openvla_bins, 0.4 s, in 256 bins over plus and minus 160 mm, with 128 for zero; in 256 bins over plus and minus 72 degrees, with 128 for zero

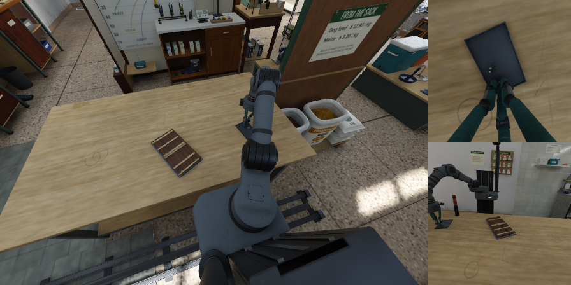R 220 -141 1006, -5 61 79, -65 58 -49, 12. Base. Camera 778, 0 -56 -83

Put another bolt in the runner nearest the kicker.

129 129 129 128 128 128 24 128 128 128
